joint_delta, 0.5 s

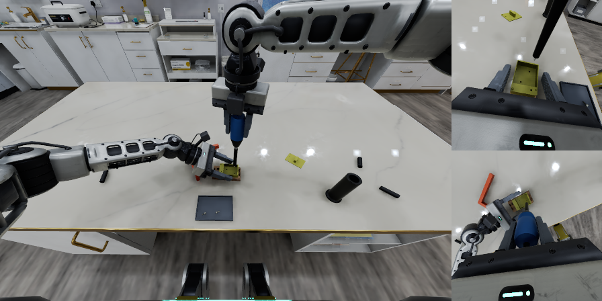R joints 108 19 -99 96 -73 86 -88, 421 -30 981, 1 0 -100, -30 -95 0, 37. L joints 63 36 -94 87 -46 36 -83, 430 -11 793, -6 -87 -50, -100 7 0, 64. Torso joints 365. Base. Head 0 48. Camera 119 0 1237, 67 0 -74, 0 -100 0

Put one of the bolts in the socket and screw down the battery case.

R472501500508473490306490 L499499500498500500499500 T501 B500500500 E500500
